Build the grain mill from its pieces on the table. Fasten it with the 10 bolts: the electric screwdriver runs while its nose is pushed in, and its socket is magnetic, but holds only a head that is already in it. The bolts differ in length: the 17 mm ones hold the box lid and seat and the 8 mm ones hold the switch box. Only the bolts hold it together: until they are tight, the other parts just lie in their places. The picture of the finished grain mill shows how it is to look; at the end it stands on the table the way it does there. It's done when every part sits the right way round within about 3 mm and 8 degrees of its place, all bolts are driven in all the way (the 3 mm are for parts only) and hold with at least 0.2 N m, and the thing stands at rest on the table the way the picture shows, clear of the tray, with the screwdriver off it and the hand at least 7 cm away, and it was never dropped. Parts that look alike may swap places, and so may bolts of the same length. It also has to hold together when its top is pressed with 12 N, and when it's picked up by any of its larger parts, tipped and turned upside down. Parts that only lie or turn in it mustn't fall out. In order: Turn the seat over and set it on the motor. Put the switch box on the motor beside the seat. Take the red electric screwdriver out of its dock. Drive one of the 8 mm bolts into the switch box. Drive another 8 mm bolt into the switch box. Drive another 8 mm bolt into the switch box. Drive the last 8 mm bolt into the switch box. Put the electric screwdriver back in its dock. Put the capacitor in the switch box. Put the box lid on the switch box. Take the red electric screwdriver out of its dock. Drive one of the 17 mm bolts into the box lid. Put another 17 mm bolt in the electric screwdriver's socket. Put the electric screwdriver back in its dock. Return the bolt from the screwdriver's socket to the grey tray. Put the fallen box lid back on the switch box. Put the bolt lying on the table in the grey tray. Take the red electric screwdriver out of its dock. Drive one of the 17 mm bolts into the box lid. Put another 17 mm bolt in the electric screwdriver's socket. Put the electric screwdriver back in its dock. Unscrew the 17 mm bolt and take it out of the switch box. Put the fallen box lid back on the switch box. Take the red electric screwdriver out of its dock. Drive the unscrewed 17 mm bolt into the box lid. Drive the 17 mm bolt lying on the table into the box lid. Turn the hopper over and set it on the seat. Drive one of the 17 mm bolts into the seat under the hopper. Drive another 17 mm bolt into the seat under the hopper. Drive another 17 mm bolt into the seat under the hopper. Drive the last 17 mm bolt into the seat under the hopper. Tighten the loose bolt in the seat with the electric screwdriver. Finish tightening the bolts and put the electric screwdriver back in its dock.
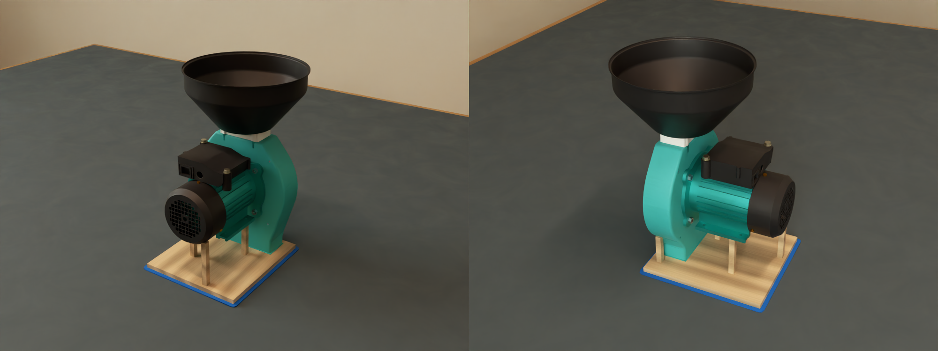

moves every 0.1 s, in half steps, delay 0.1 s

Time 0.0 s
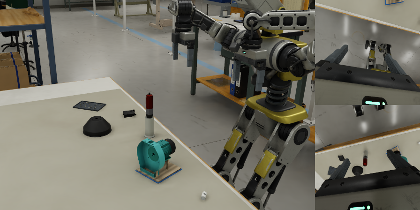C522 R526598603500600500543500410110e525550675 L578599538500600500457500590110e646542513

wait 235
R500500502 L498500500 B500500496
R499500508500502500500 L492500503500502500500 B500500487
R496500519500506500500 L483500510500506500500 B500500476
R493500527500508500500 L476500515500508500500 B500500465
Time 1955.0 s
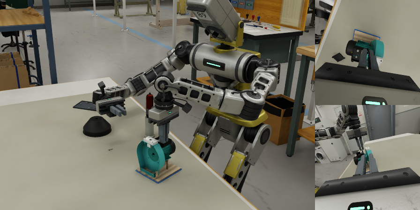C522 R468638563554497416416500446010e475648670 L507648525500600499436499423006e577610519

L500502500502500500508
L500502500500500500500
hold
hold
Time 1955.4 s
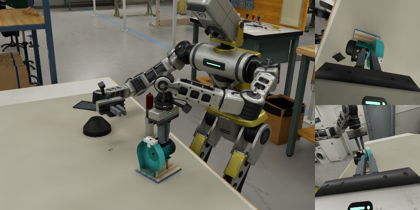C522 R468638563554497416416500446010e475648670 L507648525500600500436500423014e577610519

L502500500500534500500
L502500500500582500500
L500500500500608500500e502490498
L500500500500612500500
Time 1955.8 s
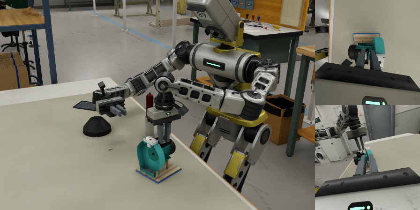C522 R468638563554497416416500446010e475648670 L507648525500600500406500465014e577609519

L500498500500612500500
L500498500500614500500
L500500500500614500500
L500500500500614500500e502490498
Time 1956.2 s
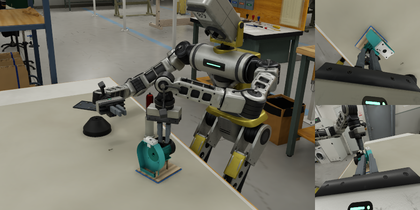C522 R468638563554497416416500446010e475648670 L507648525500600500413500549014e577608519

L500500500500614500500
L500500500500612500500
L500500500500612500500
L500500500500614500500e500492500
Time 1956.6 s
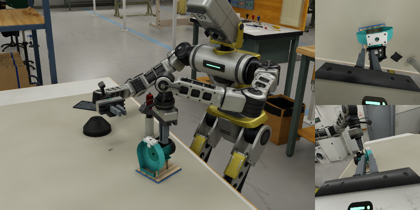C522 R468637563554497416416500446010e475649670 L507648525499600500481500598014e578607518

L500500500500614500500
L500502500500614500500
L500502500500614500500
L500498502498614500500
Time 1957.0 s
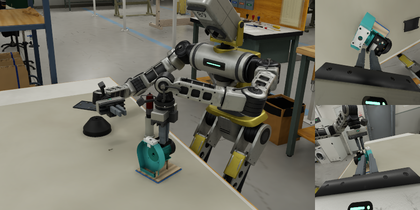C522 R468638563554497416416500446010e475648670 L507648525500600501563500577014e578607518

L500498502498614500500e500490500
Re498502502 L500500500500612500500
L500500498500612500500e500496500
Re498506500 L500500498500614500500
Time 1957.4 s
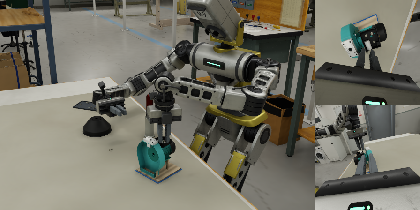C522 R468638563554497416416500446010e475647670 L507648525500600500600500502014e578606518

L500498500500614502500e500492500
Re498506502 L500502502500614500500
L500498500500614500500e500490500
Re498506502 L500502500500612498500
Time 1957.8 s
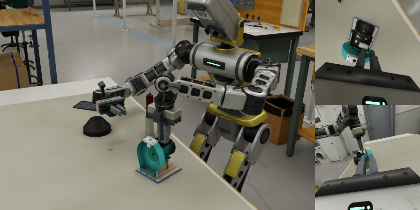C522 R468638563554497416416500446010e475647670 L507648526500600500565500424014e578605518

L500498500500578500500e500494500
L500502500500532500496
hold
L500502500500500500497
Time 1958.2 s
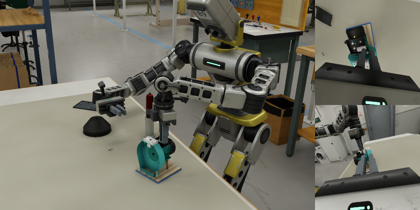C522 R468637563554497416416500446010e475647670 L507648526500600500534500406010e578604518

L500502500500498500497
hold
L500500500500500500497
hold
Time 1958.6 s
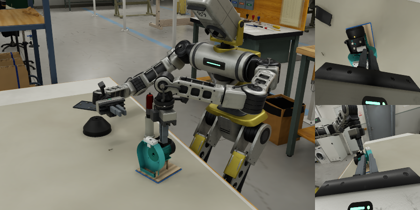C522 R468638563554497416416500446010e475647670 L507648526500600500535500406006e578604518

hold
hold
hold
hold
hold
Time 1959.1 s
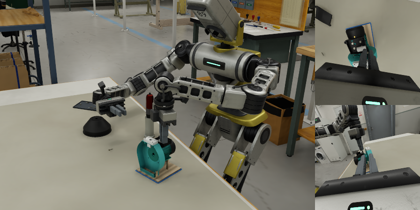C522 R468638563554497416416500446010e475647670 L507648526500600500535500406006e578604518

hold
hold
hold
hold
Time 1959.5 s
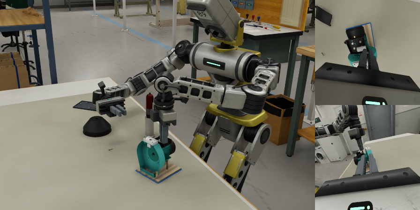C522 R468638563554497416416500446010e475647670 L507648526500600500535500406006e578604518

hold
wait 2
L500500500500492500500
L500500500500458500500
L500500500500424500500
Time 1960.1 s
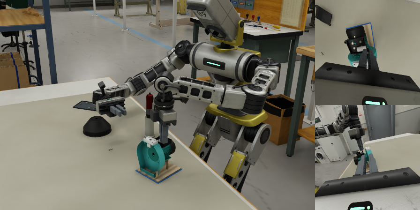C522 R468638563554497416416500446010e475647670 L507648525500600500541500409006e578605518

L500498500500412500500
L500498500500410500500
L500498500500408500500e502498500
L500498500500408500500
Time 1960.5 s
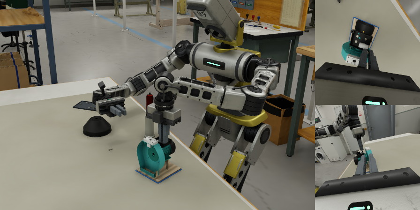C522 R468638563554497416416500446010e475647670 L507648526500600500589500455006e578605518

L500498500500410500500
L500498500500410500500
L500498500500410500500
L500498500500410500500e500498500
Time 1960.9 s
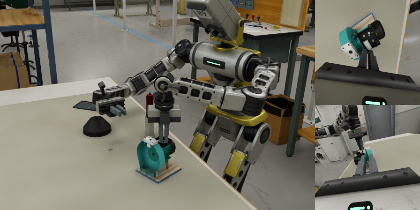C522 R468638563554497416416500446010e475646670 L507648526500600500597500523006e578607518

L500498500500410500500
L500498500500410500500
L500498500500408500500
L500498500500408500500e500500500
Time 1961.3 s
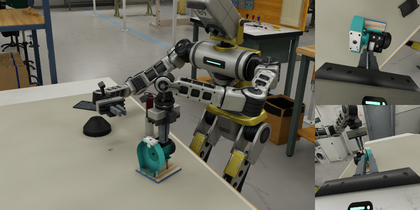C522 R468638563554497416416500446010e476646670 L507648526500600500560500580006e578607519

L500498500500410500500
L502498500500410500500
L502498500500410500500
L502498500500410500500e500500500
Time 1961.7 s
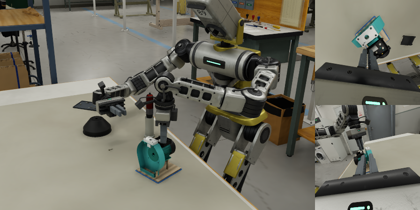C522 R468638563554497416416500446010e475646670 L507648526499600500495500600006e578608519

Re498506502 L502498500500410500500
L502498500500410500500e498502500
L500498500502410498500
L500498500500408498500
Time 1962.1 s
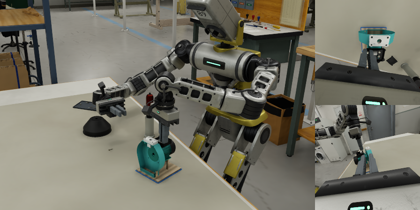C522 R468638563554497416416500446010e475646670 L507648525500600500432500573006e577609519

L500498500500408500500
L500498500500410500500e502502498
Re498506500 L500498500500410500500
L500498500500410500500e504490498
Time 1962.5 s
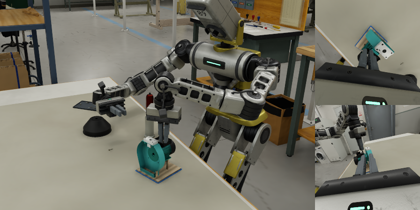C522 R468638563554497416416500446010e475648670 L507648525500600500401500512006e577609519

L502498500500410502500
L502498500500410500500e502496500
L500500500500408498500
L500500500500418500500
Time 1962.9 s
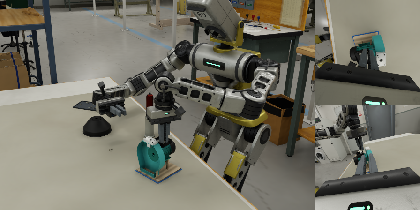C522 R468638563554497416416500446010e475647670 L507648525500600500412500453006e577608519

L500500500500452500500
L500498500
L500496500
L500494500
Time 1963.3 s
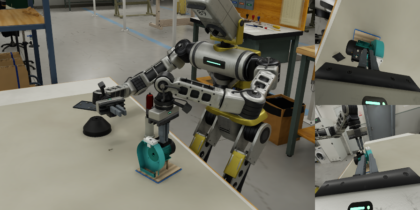C522 R468638563554497416416500446010e475646670 L507648526500600500436500423006e577609519

hold
hold
hold
hold
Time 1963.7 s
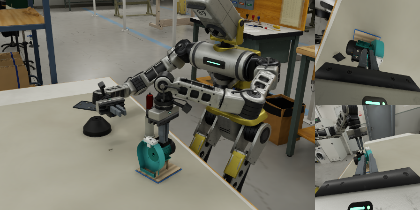C522 R468638563554497416416500446010e475646670 L507648526500600500436500423006e577609519

hold
hold
hold
hold
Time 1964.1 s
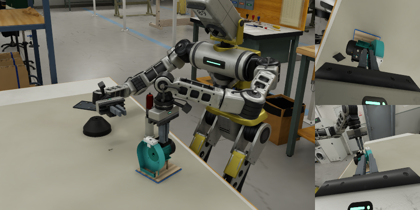C522 R468638563554497416416500446010e475646670 L507648526500600500436500423006e577609519

hold
hold
hold
hold
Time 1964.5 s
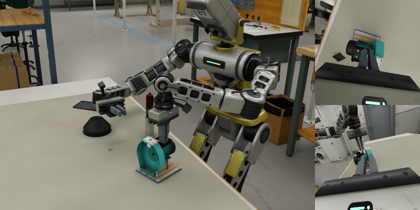C522 R468638563554497416416500446010e475646670 L507648525500600500436500423006e577609519

hold
hold
hold
hold
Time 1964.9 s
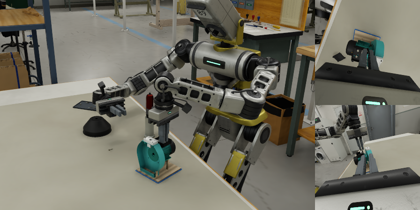C522 R468638563554497416416500446010e475646670 L507648525500600500436500423006e577609519

hold
hold
hold
hold
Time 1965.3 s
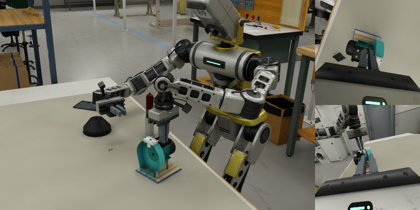C522 R468638563554497416416500446010e475646670 L507648525500600500436500423006e577609519

hold
hold
hold
hold
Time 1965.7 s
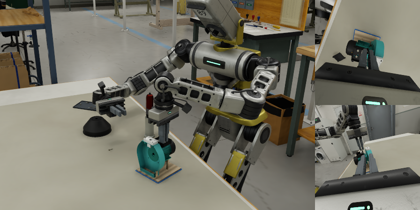C522 R468638563554497416416500446010e475646670 L507648525500600500436500423006e577609519

hold
hold
hold
hold
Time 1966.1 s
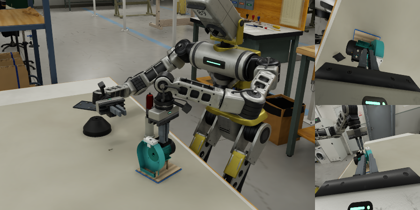C522 R468638563554497416416500446010e475646670 L507648525500600500436500423006e577609519

hold
hold
hold
hold
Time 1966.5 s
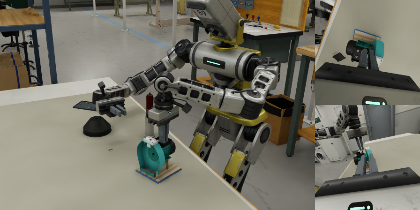C522 R468638563554497416416500446010e475646670 L507648525500600500436500423006e577609519

hold
L500496500
L500498500
L500500500
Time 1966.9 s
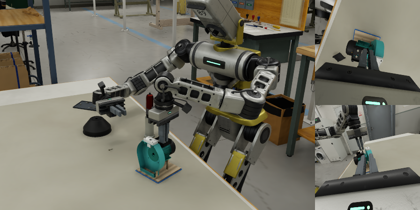C522 R468638563554497416416500446010e475646670 L507648525500600500436500423006e577609519

L500500500500500500508
hold
hold
L502502500500534500500
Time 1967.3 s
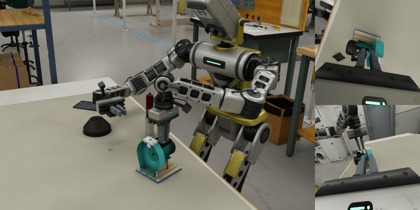C522 R468638563554497416416500446010e475646670 L507648525500600500436500423014e577609519

L500502500500582500500
L500500500500606500500
L500500500500612500500
L500500500500614500500e504488498
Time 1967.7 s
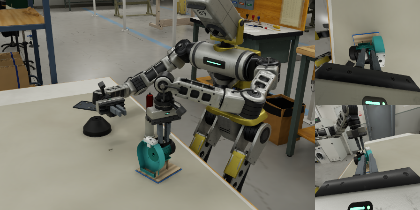C522 R468638563554497416416500446010e475646670 L507648525500600500403500475014e577608519

L500500500500614500500
L500500500500614500500
L500502500500614500500
L500500500500612500500
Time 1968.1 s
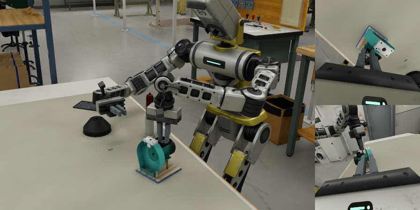C522 R468638563554497416416500446010e476646670 L507648525500600500413500549014e577607519

L502500502500612500500e504490498
L502500500500614500500
L500498500500614500500
L500500500500614500500
